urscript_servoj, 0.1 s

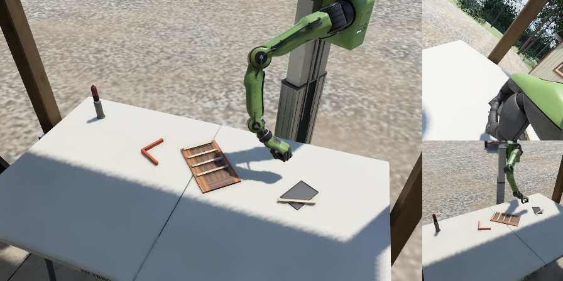R joints -54 57 70 39 40, 167 -494 73, 20 7 -98, 90 38 21, 0, tips 18 39 106, 19 52 108, 7 44 68, -10 41 61. Torso joints 836. Base. Camera 844 -1501 1197, -58 49 -65, 66 76 -1
servoj([-0.9348, 1.0023, 1.2242, 0.6869, 0.6955])
rq_move(255)
set_thumb([0.018, 0.039, 0.106])
set_index([0.019, 0.052, 0.108])
set_middle([0.007, 0.044, 0.068])
set_ring([-0.010, 0.041, 0.061])
set_torso([0.836])
set_base([0.000, 0.000, 0.0000])

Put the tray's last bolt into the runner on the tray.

set_thumb([0.017, 0.041, 0.105])
set_index([0.020, 0.049, 0.106])
set_middle([0.007, 0.044, 0.069])
set_base([0.000, 0.000, -0.0391])
